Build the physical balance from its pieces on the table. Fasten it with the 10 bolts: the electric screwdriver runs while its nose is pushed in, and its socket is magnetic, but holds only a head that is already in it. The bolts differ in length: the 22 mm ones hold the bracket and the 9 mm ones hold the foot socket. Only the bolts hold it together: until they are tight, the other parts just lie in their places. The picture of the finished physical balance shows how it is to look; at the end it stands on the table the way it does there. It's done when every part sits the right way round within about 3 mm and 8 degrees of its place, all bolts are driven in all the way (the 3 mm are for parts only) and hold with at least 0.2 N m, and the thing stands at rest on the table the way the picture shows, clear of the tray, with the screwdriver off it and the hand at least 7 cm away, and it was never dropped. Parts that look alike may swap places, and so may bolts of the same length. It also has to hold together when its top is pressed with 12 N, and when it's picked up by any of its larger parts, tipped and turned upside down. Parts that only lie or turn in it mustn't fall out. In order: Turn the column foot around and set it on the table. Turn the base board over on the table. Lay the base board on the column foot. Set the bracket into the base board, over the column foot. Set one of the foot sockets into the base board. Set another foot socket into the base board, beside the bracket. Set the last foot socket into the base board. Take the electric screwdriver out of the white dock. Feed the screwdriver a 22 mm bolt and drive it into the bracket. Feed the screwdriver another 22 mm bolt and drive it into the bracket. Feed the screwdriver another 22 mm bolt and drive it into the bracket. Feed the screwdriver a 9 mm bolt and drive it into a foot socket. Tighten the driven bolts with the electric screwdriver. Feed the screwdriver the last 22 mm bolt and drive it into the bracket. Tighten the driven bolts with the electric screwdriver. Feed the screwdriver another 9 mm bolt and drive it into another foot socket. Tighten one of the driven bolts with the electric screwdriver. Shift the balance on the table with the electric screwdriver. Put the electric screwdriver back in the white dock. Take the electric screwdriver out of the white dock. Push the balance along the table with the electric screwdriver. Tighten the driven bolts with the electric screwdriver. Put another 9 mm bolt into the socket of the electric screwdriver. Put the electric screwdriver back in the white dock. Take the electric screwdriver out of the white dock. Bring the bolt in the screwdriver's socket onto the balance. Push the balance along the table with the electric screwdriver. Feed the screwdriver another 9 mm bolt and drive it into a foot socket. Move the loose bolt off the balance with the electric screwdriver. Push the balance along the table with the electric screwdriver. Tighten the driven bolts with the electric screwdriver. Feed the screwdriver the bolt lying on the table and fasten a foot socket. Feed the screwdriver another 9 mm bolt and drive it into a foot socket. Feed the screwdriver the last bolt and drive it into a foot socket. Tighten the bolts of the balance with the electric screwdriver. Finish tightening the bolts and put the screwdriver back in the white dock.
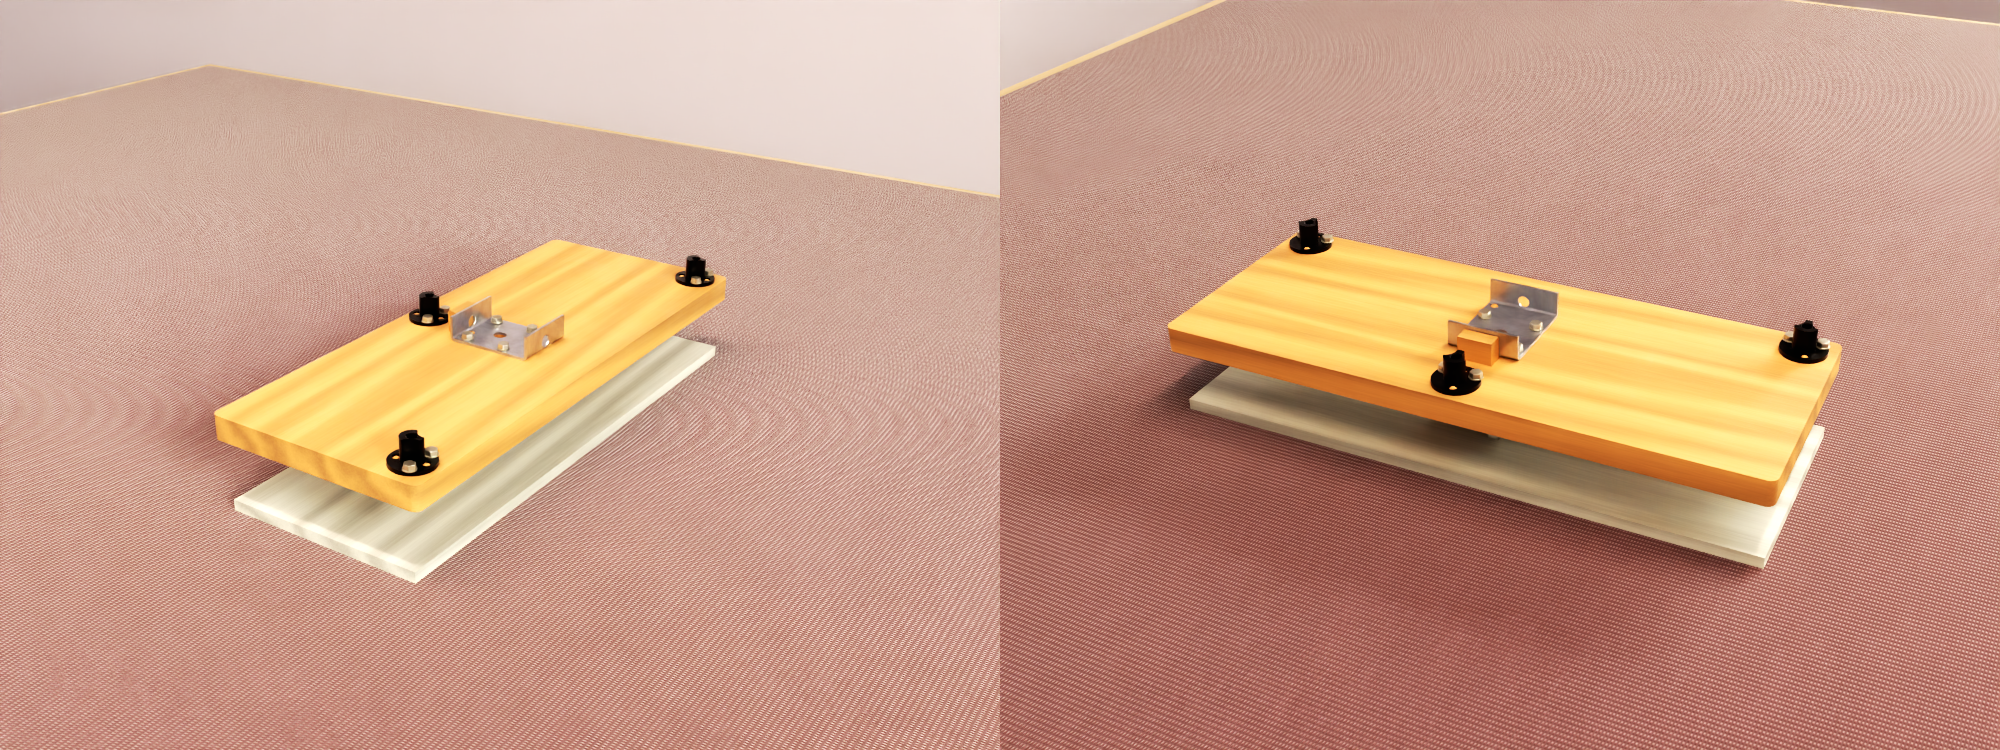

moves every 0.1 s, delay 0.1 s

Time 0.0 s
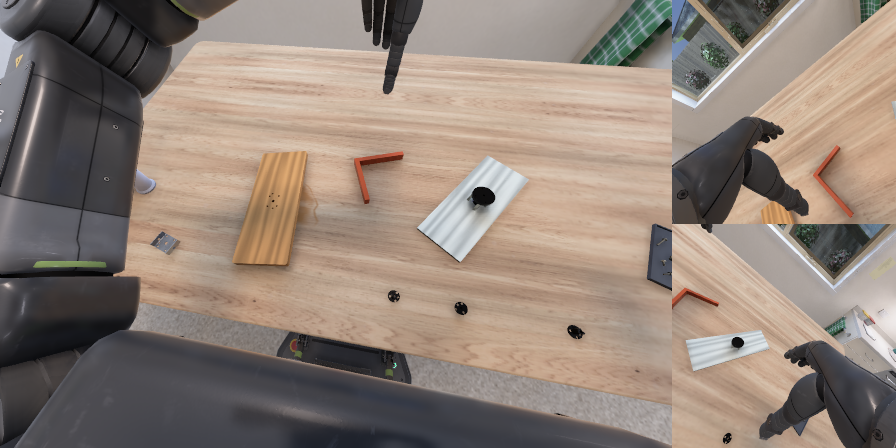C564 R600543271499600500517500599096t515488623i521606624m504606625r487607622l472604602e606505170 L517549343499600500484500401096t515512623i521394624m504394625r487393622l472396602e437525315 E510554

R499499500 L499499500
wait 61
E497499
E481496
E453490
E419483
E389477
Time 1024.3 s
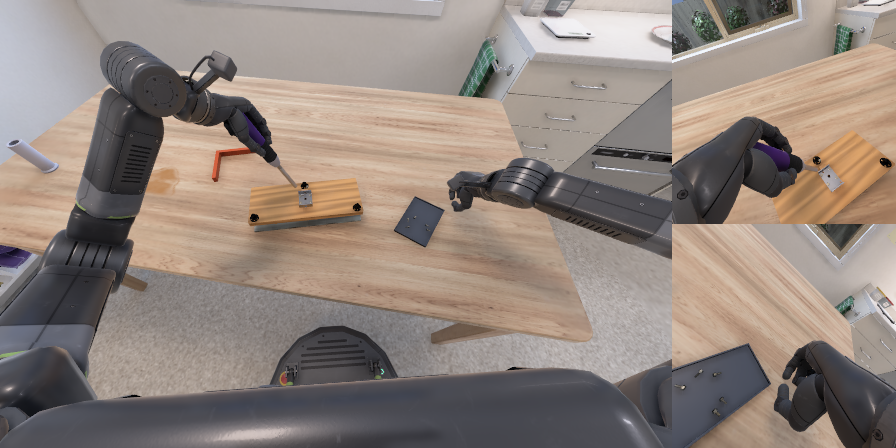C558 R584622350499600500506500600001t517536606i518559608m507544574r490540566l479539560e635554269 L461580358536593496496497400022t515473624i523437625m506433624r490458557l478458551e402584289 E497553

hold
hold
hold
hold
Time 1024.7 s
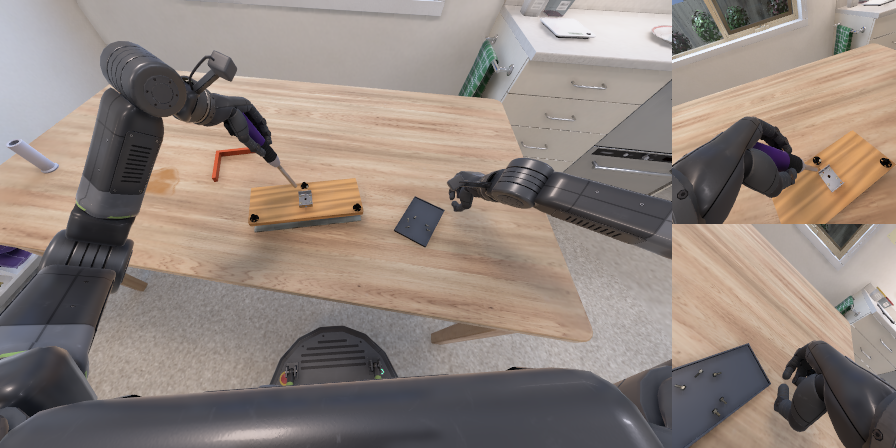C558 R584622350499600500506500600001t517536606i518559608m507544574r490540566l479539560e635554269 L461580358536593496496497400022t515473624i523437625m506433624r490458557l478458551e402584289 E497553

hold
hold
hold
hold
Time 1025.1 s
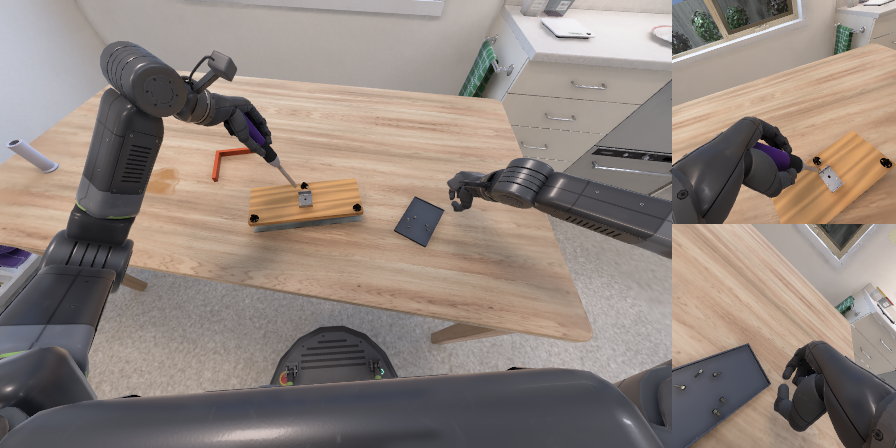C558 R584622350499600500506500600001t517536606i518559608m507544574r490540566l479539560e635554269 L461580358536593496496497400022t515473624i523437625m506433624r490458557l478458551e402584289 E497553

hold
hold
hold
L501498499
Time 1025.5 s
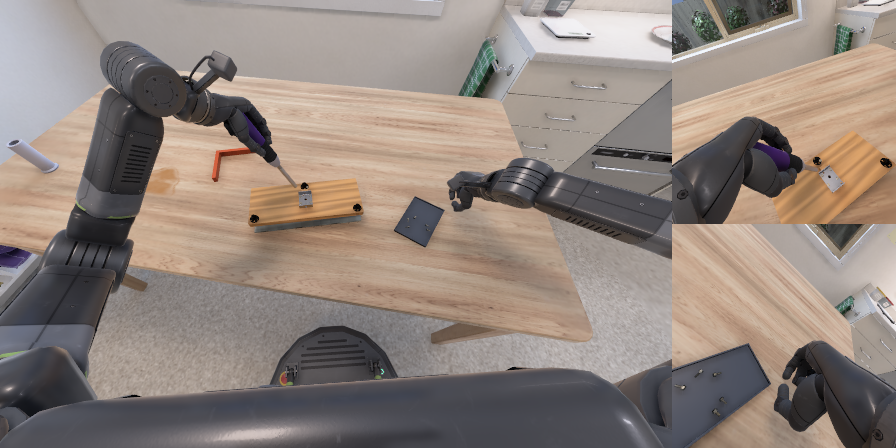C558 R584622350499600500506500600001t517536606i518559608m507544574r490540566l479539560e635554269 L461580358536593496496497400022t515473624i523437625m506433624r490458557l478458551e402584289 E497553

L504497497500500502500
L510496495500501505500
L518494491501502508500
L526494488500503511500
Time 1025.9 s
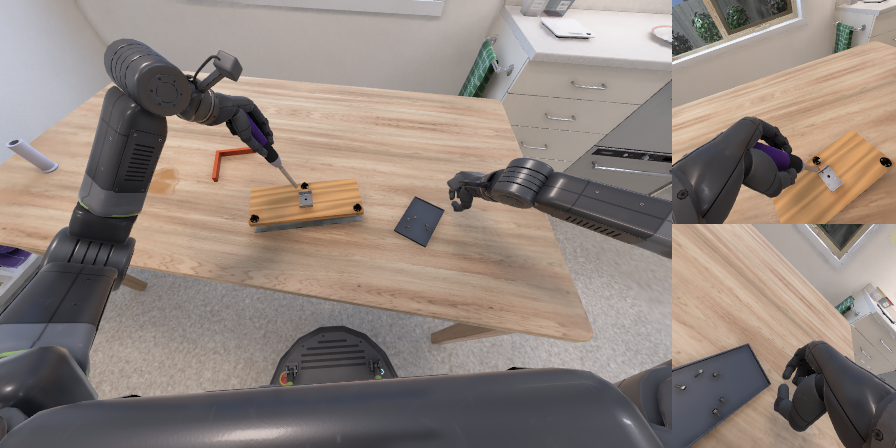C558 R584622350499600500506500600001t517536606i518559608m507544574r490540566l479539560e635554269 L463580357534594495496497400022t515473624i523437625m506433624r490457557l478458551e403584290 E497553

L534493487500503515500
L538493486500503516500e527478526
L538494485500504516500e523471525
L533496485500503514500e517467521
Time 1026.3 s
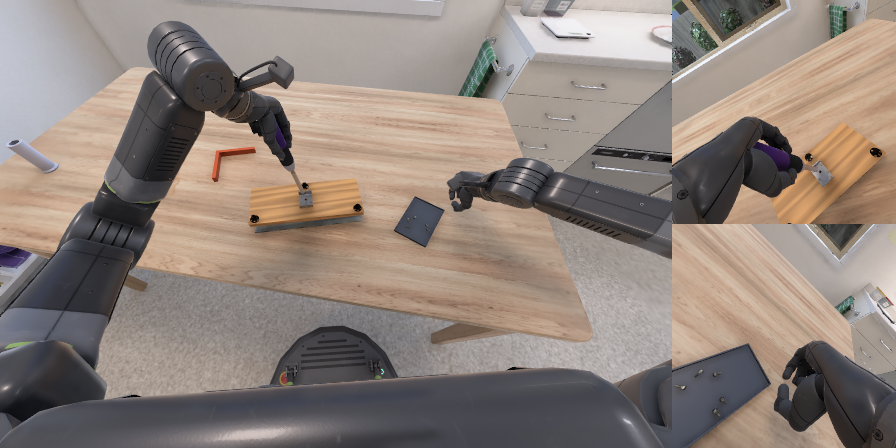C558 R584622350499600500506500600001t517536606i518559608m507544574r490540566l479539560e635554269 L478578352513599494492495400022t515473624i523437625m506433624r490457557l478458551e414575301 E497553

L524500488500502511500e512470516
L515501492500502507500e507478510
L507502495500501504500e502486505
L502501497
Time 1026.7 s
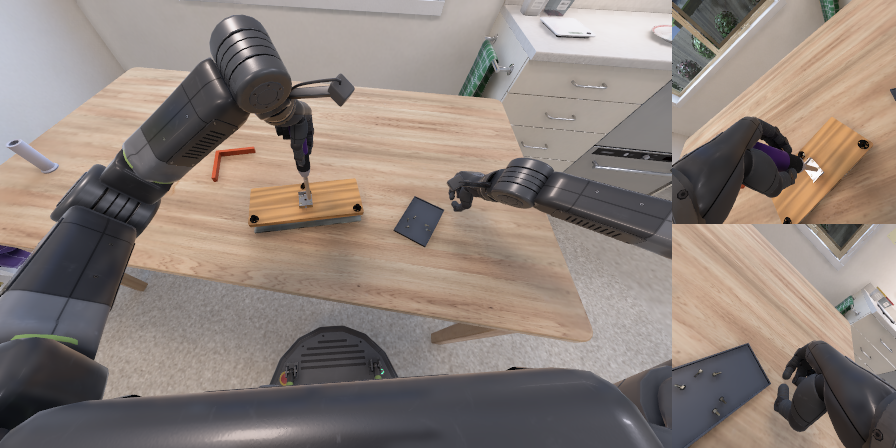C558 R586625346499600500506500600001t517536606i518559608m507544574r490540566l479539560e636558264 L488582344498600494489494401022t515473624i523437625m506433624r490457557l478458551e419568302 E497553

L500500498500500500500e498495500
hold
hold
L499498499
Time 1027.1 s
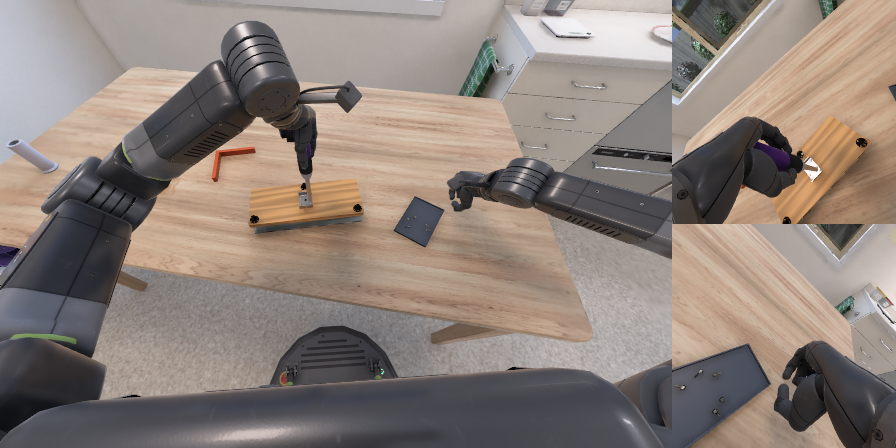C558 R583622350499600500506500600001t517536606i518559608m507544574r490540566l479539560e634554268 L487579348497600494489494401022t515473624i523437625m506433624r490457557l478458551e416564306 E497553

hold
hold
hold
hold
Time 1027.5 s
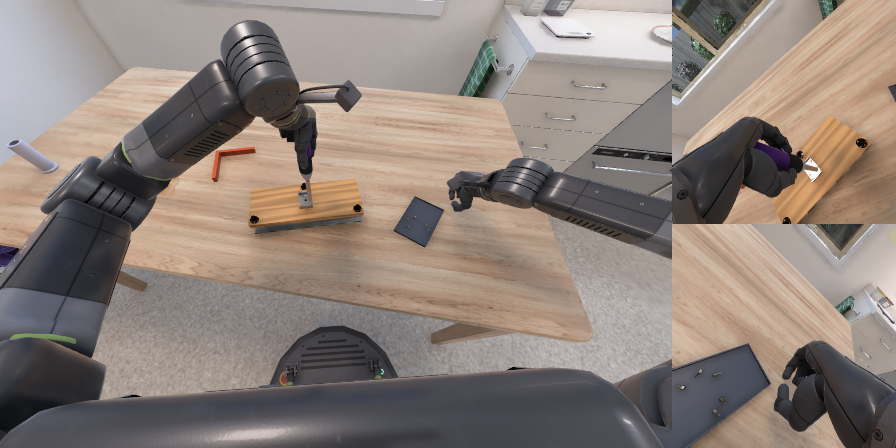C558 R583622350499600500506500600001t517536606i518559608m507544574r490540566l479539560e634554269 L486579348497600494489494401022t515473624i523437625m506433624r490457557l478458551e416564306 E497553

hold
hold
hold
hold
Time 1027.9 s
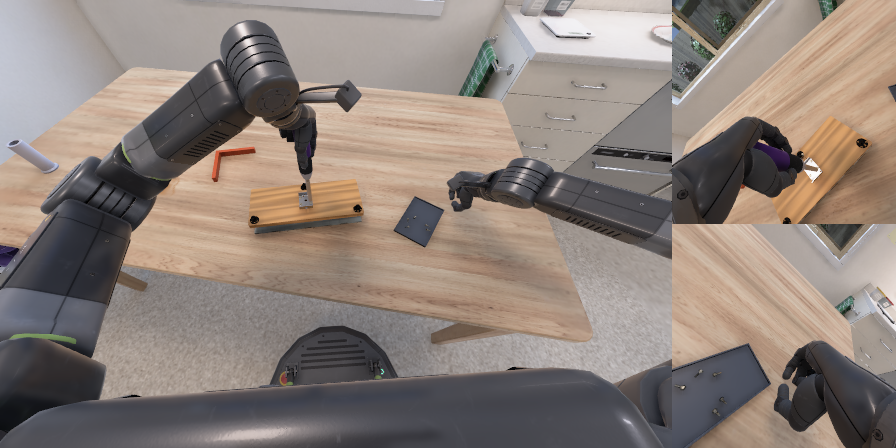C558 R583622350499600500506500600001t517536606i518559608m507544574r490540566l479539560e634554269 L486579348497600494489494401022t515473624i523437625m506433624r490457557l478458551e416564306 E497553

hold
hold
hold
hold
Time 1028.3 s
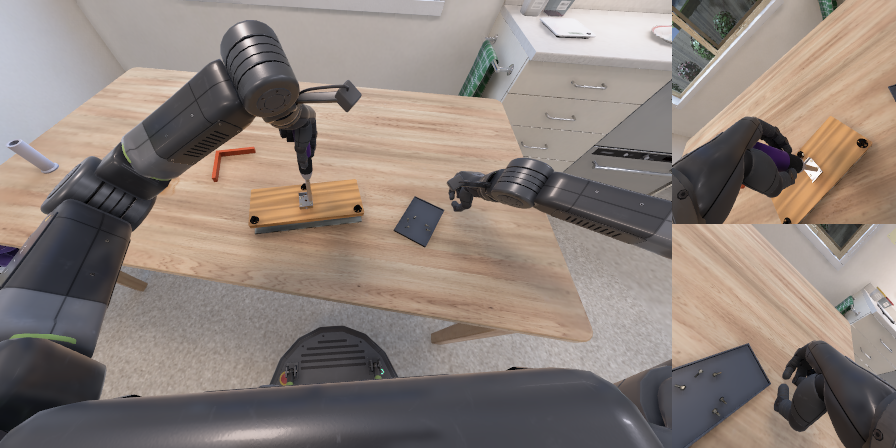C558 R583622350499600500506500600001t517536606i518559608m507544574r490540566l479539560e634554269 L486579348497600494489494401022t515473624i523437625m506433624r490457557l478458551e416564306 E497553

hold
hold
hold
hold
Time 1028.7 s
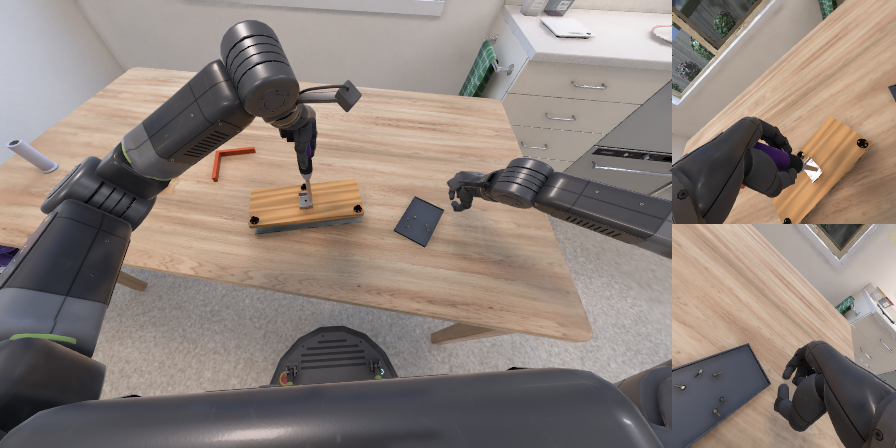C558 R583622350499600500506500600001t517536606i518559608m507544574r490540566l479539560e634554269 L486579348497600494489494401022t515473624i523437625m506433624r490457557l478458551e416564306 E497553

hold
hold
hold
hold
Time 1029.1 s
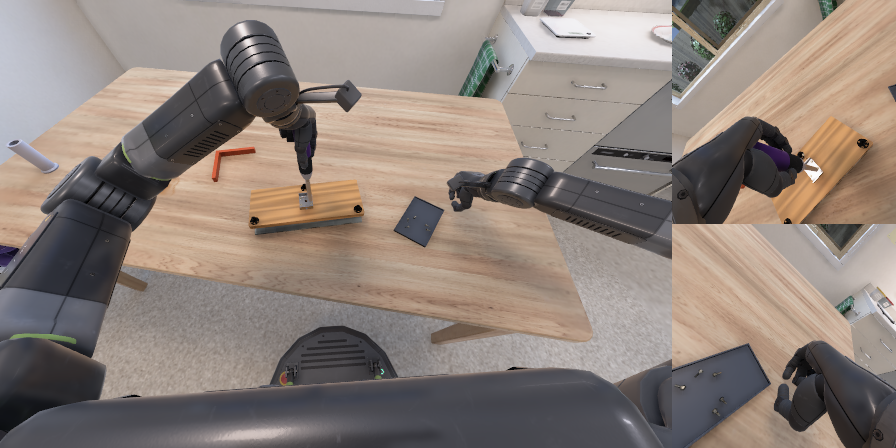C558 R583622350499600500506500600001t517536606i518559608m507544574r490540566l479539560e634554269 L486579348497600494489494401022t515473624i523437625m506433624r490457557l478458551e416564306 E497553

hold
hold
hold
hold
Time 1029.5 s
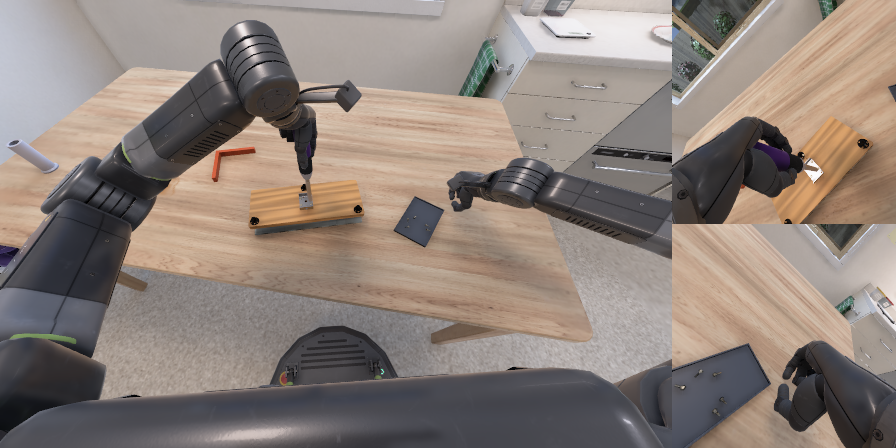C558 R583622350499600500506500600001t517536606i518559608m507544574r490540566l479539560e634554269 L486579348497600494489494401022t515473624i523437625m506433624r490457557l478458551e416564306 E497553

hold
hold
hold
Lt500478493
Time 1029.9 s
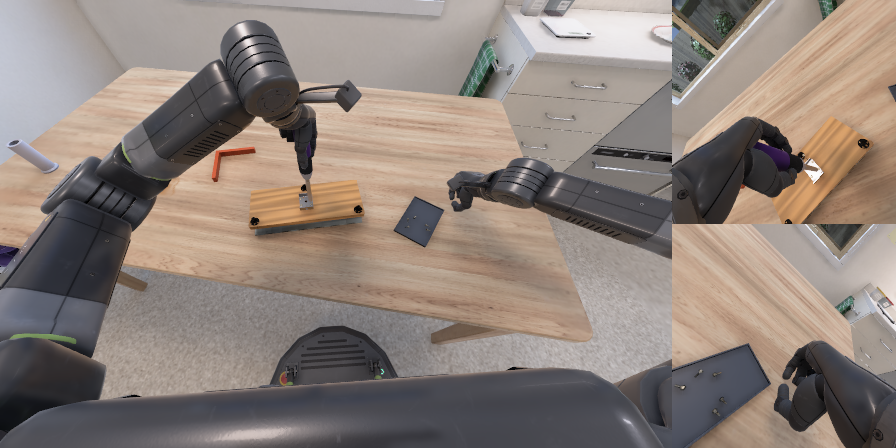C558 R583622350499600500506500600001t517536606i518559608m507544574r490540566l479539560e634554269 L486579348497600494489494401022t515473624i523437625m506433624r490457557l478458551e416564306 E497553

hold
hold
Lt501478493
hold
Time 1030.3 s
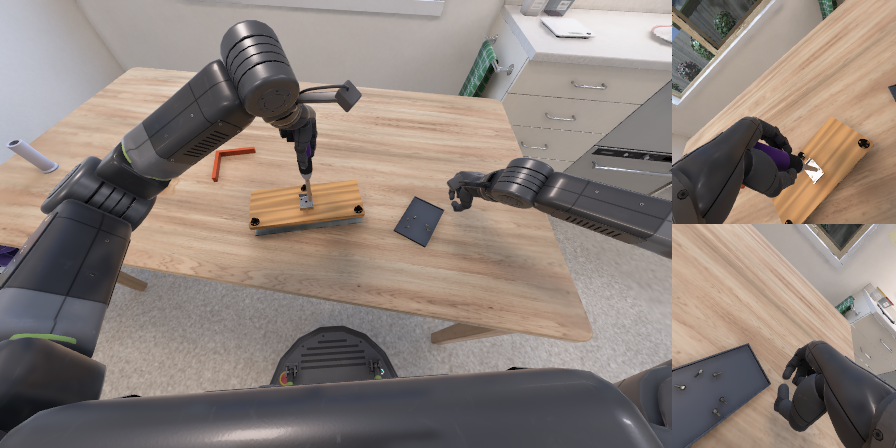C558 R583622350499600500506500600001t517536606i518559608m507544574r490540566l479539560e634554269 L486579348497600494489494401022t515473624i523437625m506433624r490457557l478458551e416564306 E497553

hold
hold
hold
hold
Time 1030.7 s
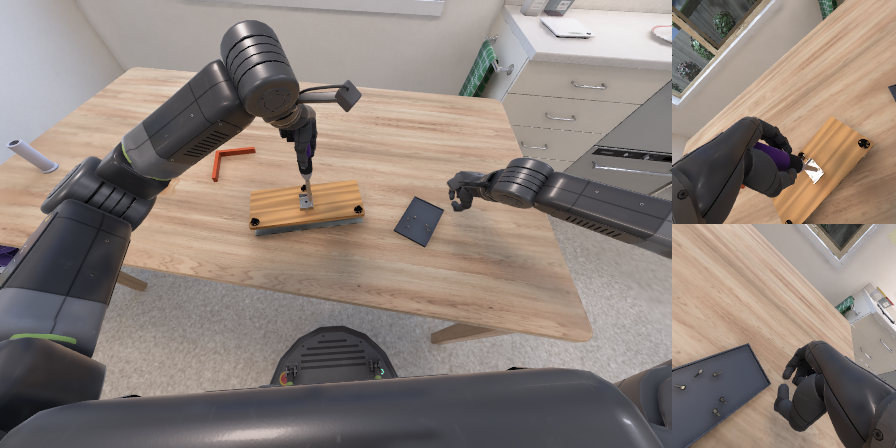C558 R583622350499600500506500600001t517536606i518559608m507544574r490540566l479539560e634554269 L486579348497600494489494401022t515473624i523437625m506433624r490457557l478458551e416564306 E497553

hold
hold
hold
hold
